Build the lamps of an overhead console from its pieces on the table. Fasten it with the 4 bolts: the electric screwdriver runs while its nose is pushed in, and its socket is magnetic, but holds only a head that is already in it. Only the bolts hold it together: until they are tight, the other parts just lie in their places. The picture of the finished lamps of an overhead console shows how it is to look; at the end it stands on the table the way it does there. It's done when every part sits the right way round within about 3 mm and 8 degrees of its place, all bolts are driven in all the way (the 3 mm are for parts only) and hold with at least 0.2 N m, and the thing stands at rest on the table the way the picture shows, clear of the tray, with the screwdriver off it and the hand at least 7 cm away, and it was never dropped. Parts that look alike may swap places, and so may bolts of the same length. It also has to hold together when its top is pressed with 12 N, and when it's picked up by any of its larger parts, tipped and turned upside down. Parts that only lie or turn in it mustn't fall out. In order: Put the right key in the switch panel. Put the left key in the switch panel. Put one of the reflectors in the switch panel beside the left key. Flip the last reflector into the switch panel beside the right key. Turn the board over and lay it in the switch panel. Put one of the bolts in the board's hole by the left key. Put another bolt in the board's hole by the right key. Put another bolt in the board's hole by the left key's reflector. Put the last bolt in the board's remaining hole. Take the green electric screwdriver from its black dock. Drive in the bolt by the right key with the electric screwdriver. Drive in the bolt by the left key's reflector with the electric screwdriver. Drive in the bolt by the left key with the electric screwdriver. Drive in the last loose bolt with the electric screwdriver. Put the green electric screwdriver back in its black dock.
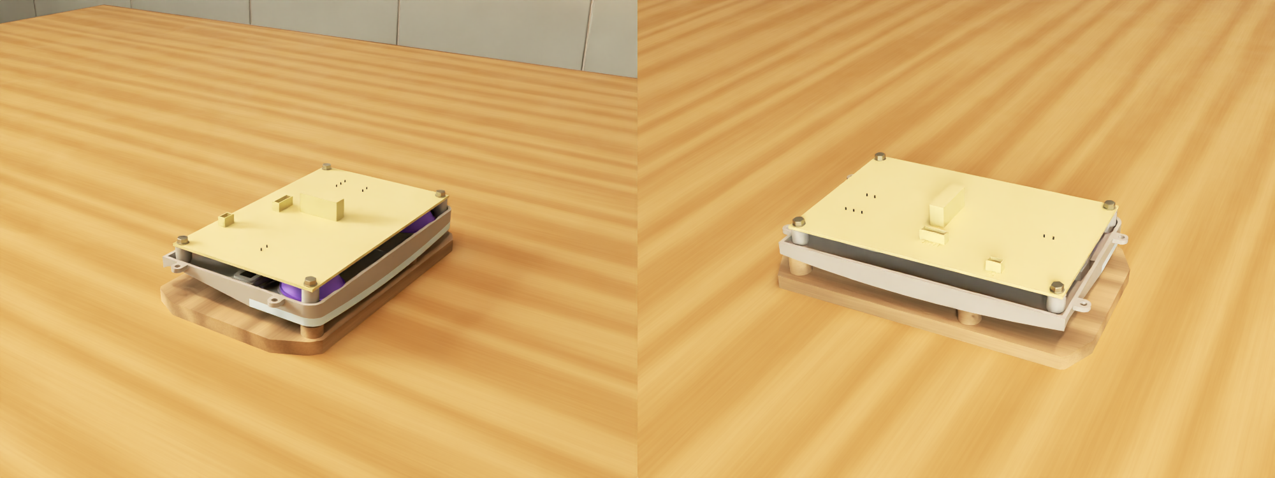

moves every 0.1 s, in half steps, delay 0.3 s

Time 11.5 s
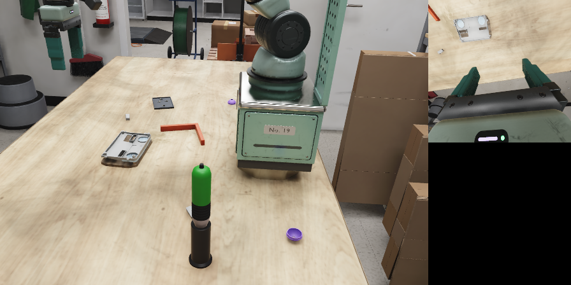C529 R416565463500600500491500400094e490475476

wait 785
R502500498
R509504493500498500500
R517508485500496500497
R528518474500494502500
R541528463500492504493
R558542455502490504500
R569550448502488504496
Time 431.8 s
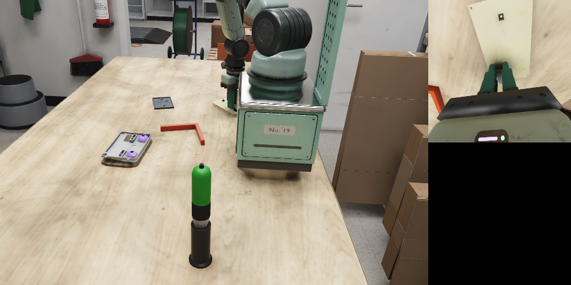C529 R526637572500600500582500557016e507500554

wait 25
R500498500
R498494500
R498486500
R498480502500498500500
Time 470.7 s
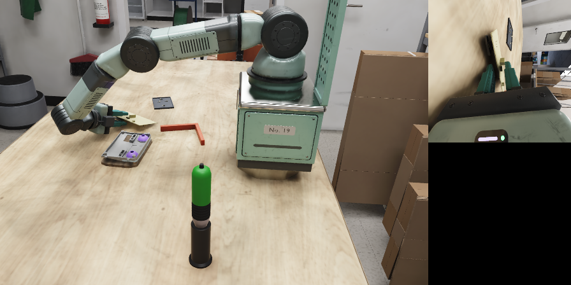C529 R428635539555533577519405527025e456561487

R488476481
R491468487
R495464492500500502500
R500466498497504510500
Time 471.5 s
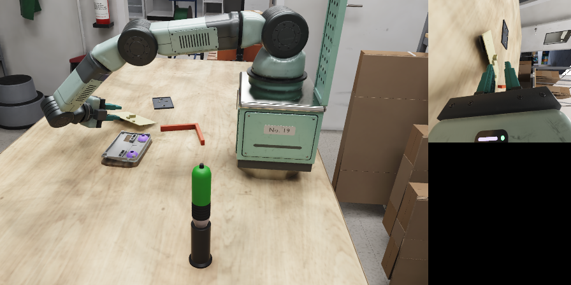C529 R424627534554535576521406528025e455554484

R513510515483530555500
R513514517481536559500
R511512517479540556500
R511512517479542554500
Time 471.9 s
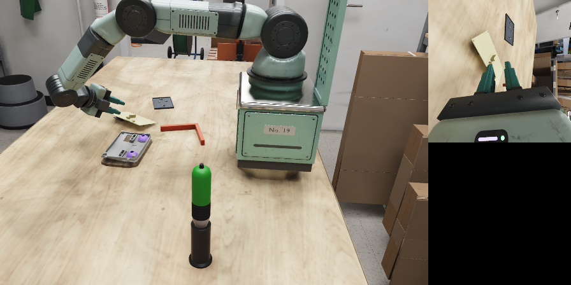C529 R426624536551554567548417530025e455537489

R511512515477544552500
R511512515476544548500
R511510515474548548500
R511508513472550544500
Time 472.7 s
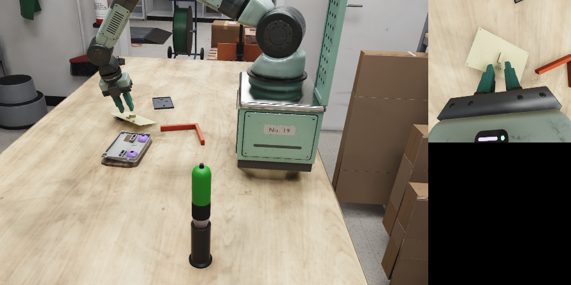C529 R430629542520596520598481495025e468509515

R507510511468542527500
R505514506472534520500
R503520506479526514500
R504524502485516509500
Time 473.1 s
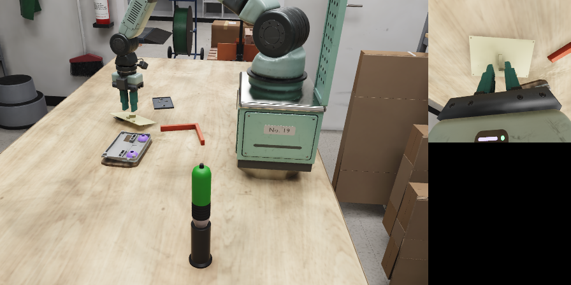C529 R432630545497600495593501462025e480506534

R504524500
R502520500498502502500
R500514500
R500508500
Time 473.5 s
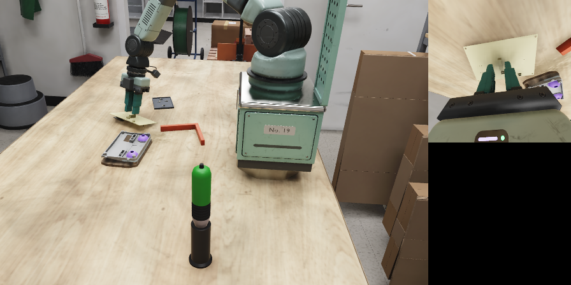C529 R433634547483597481583504444025e488510546

R500504500
R500502502
hold
hold
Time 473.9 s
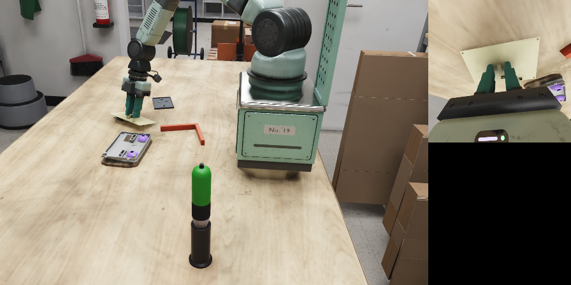C529 R433637547482596480582504443025e488513548

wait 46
R498500498
R498502496
R498502496500500500476
hold
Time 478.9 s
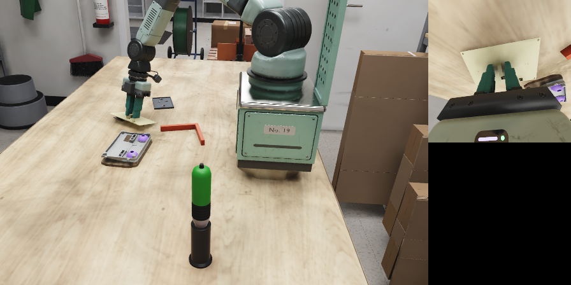C529 R433637547482596481582504444025e488513548

hold
hold
R498500500
hold
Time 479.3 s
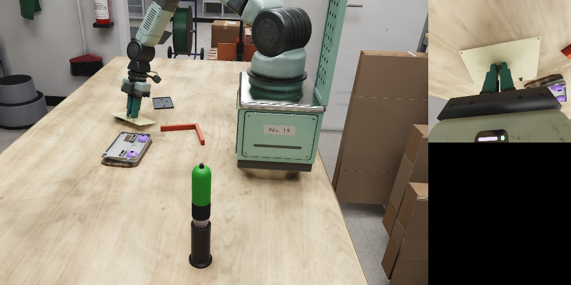C529 R433637546482596481582504444008e488513548

hold
hold
hold
hold
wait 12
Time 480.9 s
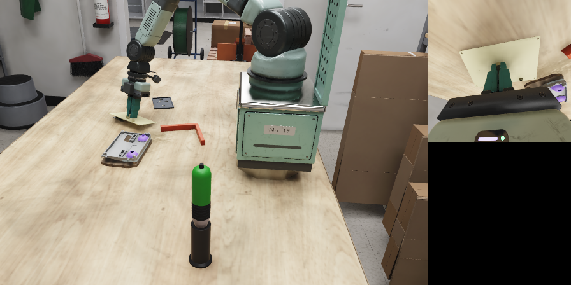C529 R433637546482597481582504444007e488513548

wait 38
R500498500
R500494500
R500486500
R500478500
R500470496498502500500
R499464490498506498500
R500462476501512494500
R500466456499522490500
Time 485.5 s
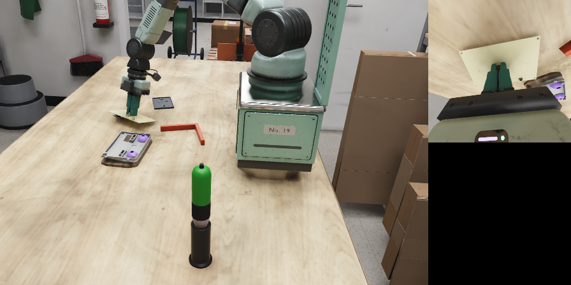C529 R433635546482596481582504444007e488511547

R501472438499534486500
R499478418500546480500
R500484402504556478500
R501490394506560478500
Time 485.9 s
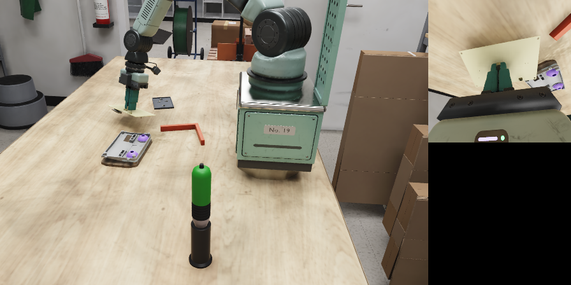C529 R433628541484597481577500436007e488504542

R502490384508566481500
R506490388510568483500
R509492400509562487500
R509498414509556489500
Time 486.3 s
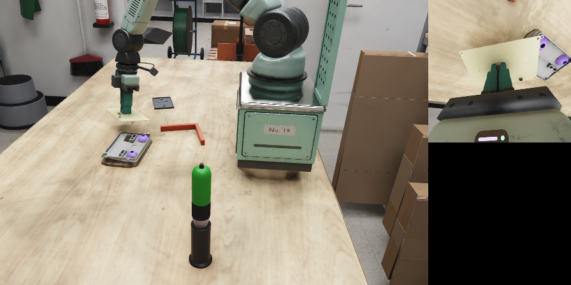C529 R432624522492599487548493413007e478496520

R508502432509546493500
R506504448508536495500
R505504466506524497500
R502504482502512498500
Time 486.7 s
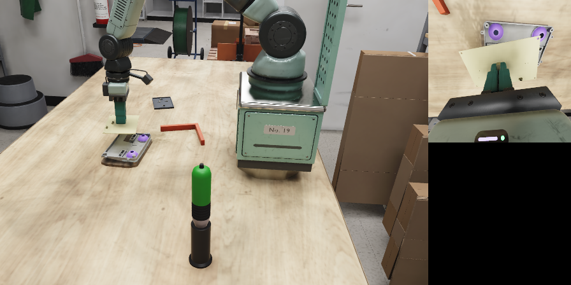C529 R434623501498600495505496400007e473493494

R499504494
hold
R500500500500500500500
hold
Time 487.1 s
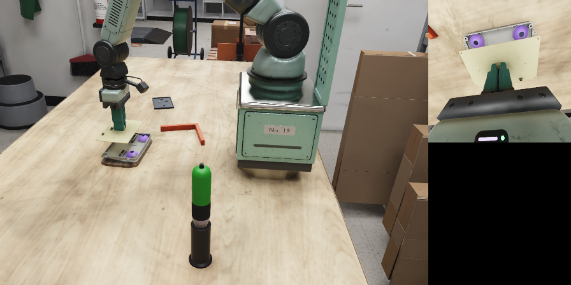C529 R434624493501600500486500401007e472494482

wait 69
R502502500
R504502500
R510506501
R516508499
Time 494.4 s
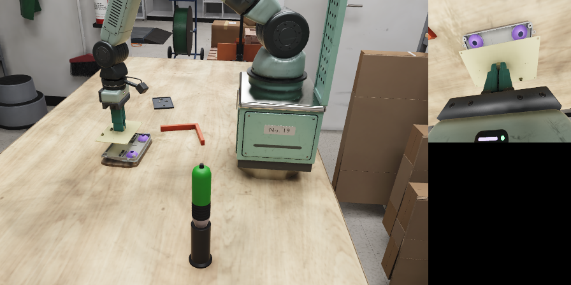C529 R434624493501600500485500401007e472494482

R520512498502502498500
R518516496
R516520495
R508520499
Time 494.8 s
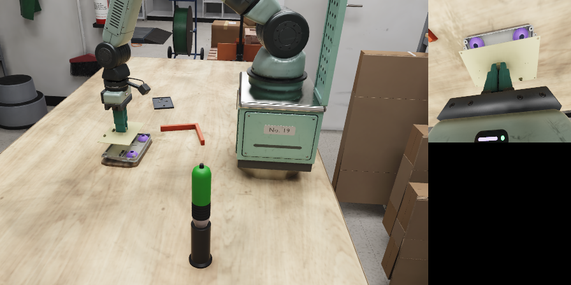C529 R436625493501600500485500401007e472494482

R504520500
R500516500
R500510500
R500506500
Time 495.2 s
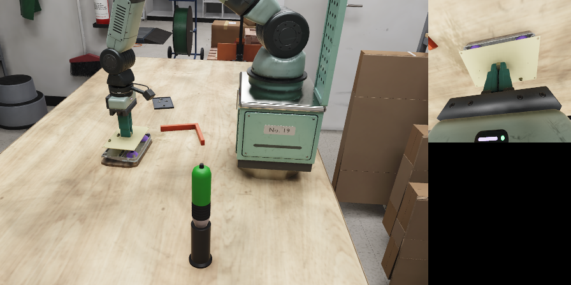C529 R439629492501600501485501401007e471496482

hold
hold
hold
hold
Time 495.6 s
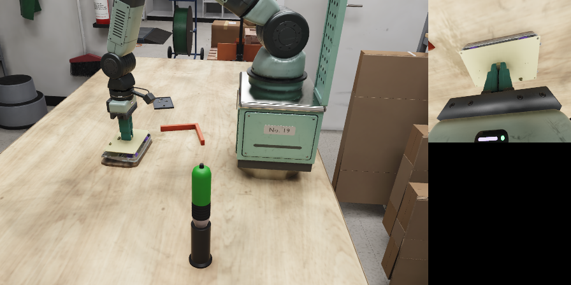C529 R439631493501600501485501401007e469498482

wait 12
R498502500498500500500
R498502502
R500504502
R500506500
R500506500
R500506500
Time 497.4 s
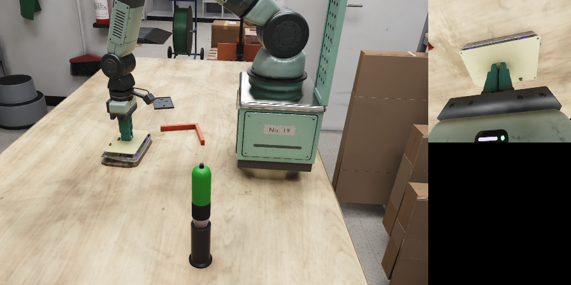C529 R439632493502600500485500401007e469498483

R500506500
hold
R500500500
hold
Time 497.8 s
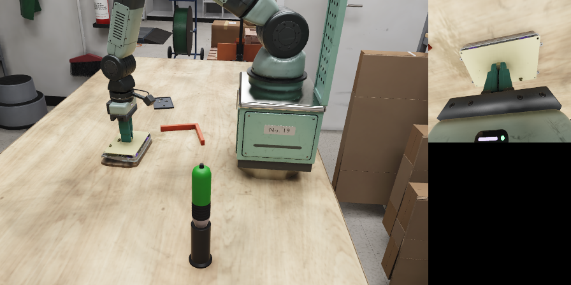C529 R439633493502600500485500401007e469499483

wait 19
R500500500500500500515
R500500502500500500511
hold
R500500500
hold
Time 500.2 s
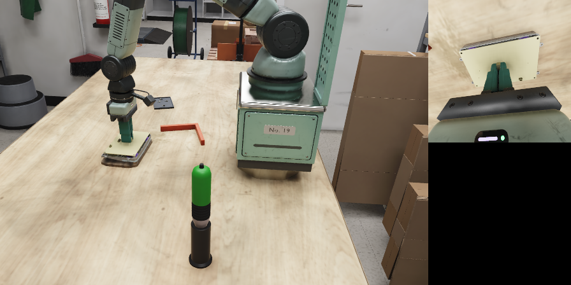C529 R439633493502600500485500401007e468499483

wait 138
R500496500
R502490500
R502480502
R500470504500502500500
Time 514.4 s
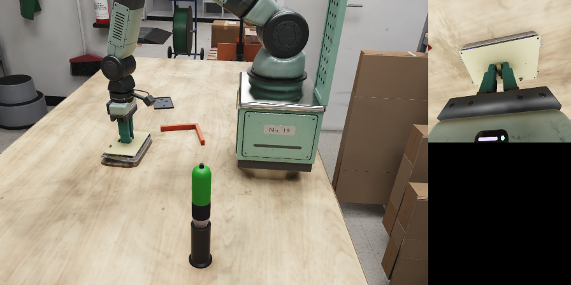C529 R439633493502600500485500401018e468499483

R499466510500508500500
R498468518500518500500
R499474532500530500500
R500480548500542500500
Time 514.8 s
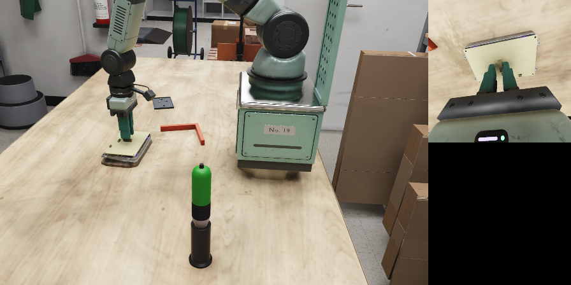C529 R439628493501600500483500401018e470496483

R503488562500554500500
R502494574502562500500
R503496583502568500500
R505498587500570500500
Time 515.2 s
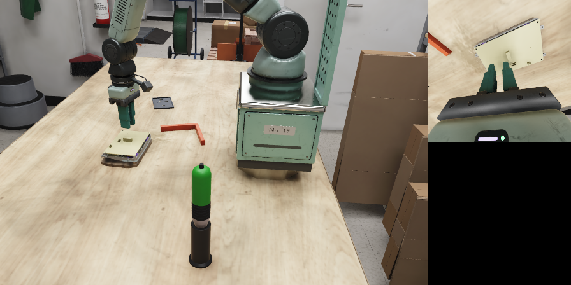C529 R439623501501600499461500408018e473492485

R504498593500570500500
R504498595500570500500
R504496597502570500500
R504496599502570500500
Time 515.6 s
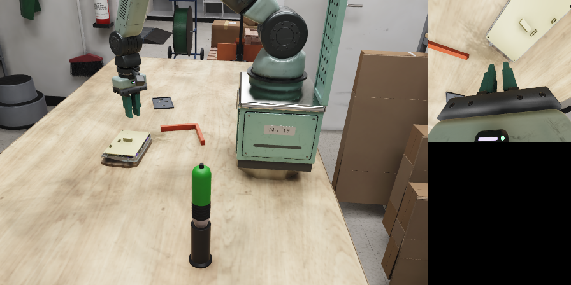C529 R440622518501600499422500438018e472493491

R503494601502570500500
R505494601500570500500
R507496605500572502500
R511498605502570502500
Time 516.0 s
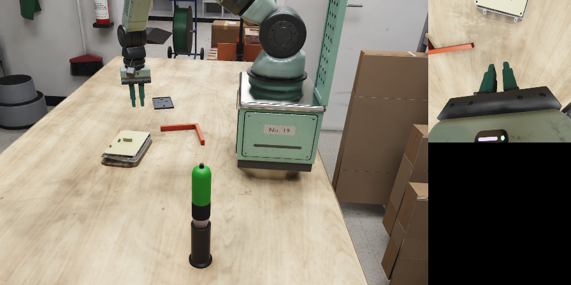C529 R441622538501600499401501483018e471497499

R513498606502568500500
R515500606500568500500
R517502608500568500500e492550551
R517504610500566500500
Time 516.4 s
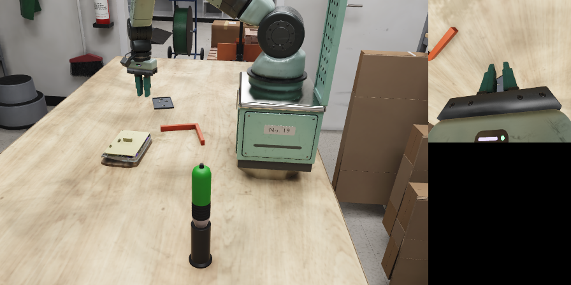C529 R443621560500600499406500533018e469503508

R515506604502558500500
R518506596502552500500
R516508576500540500500
R511510553500528502500
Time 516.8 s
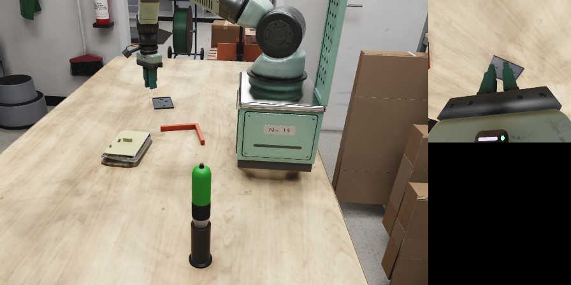C529 R447621582500600499431501573018e468513519

R505508533502516502500
R502504518502510500500
R501502508
hold
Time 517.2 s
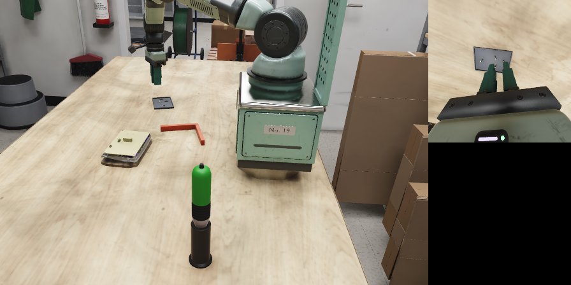C529 R450623596499600499453501588018e470521529

hold
hold
hold
hold
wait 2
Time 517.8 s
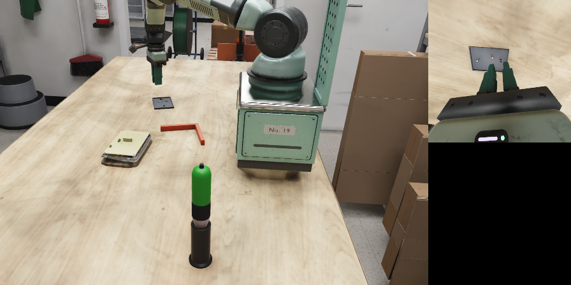C529 R450623598499600500455500589018e470523531

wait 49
R500502500
R500510500
R500520500
R500532498
R498542498
R498550500
R500548504
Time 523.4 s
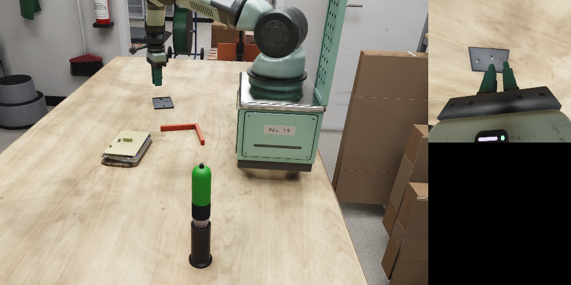C529 R450625598499600499455500589018e470524531

R502540504
R502528502
R500518502
R500510502
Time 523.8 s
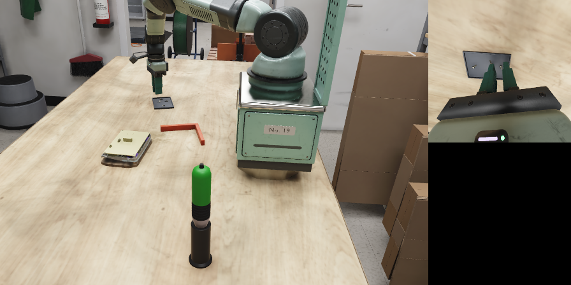C529 R450634598500600499455500589018e470530533

R500506500
hold
hold
hold
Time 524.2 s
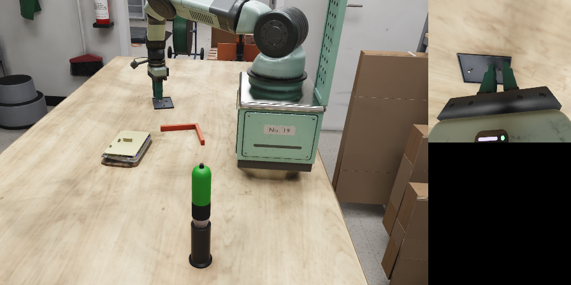C529 R450639599499600499455500589018e470534535

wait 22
R500500500500500500495
hold
hold
hold
hold
R500502500
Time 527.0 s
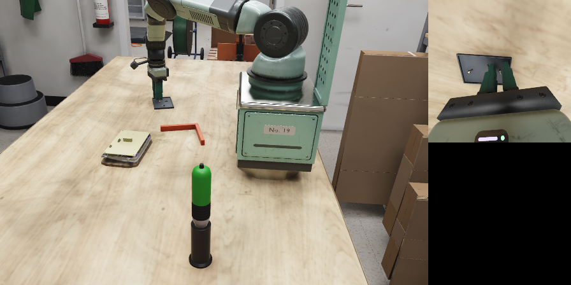C529 R450639598499600500455500589013e470534535

R500504498
R500504498
R500504500
R500506500
R502506498
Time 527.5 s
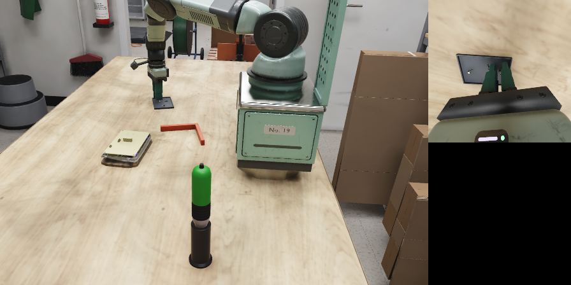C529 R450640598499600500455500589013e470534535

R500506498
R500506500
R500506500
R500506502
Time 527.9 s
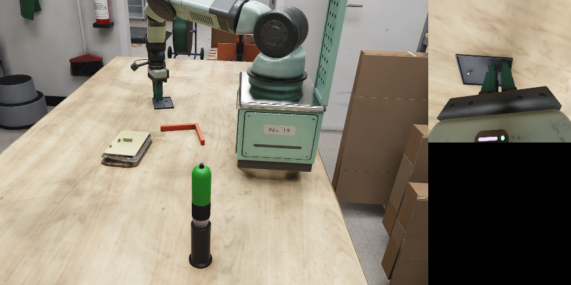C529 R450641598499600500455500589013e470534535

R498506500
R500500500
hold
hold
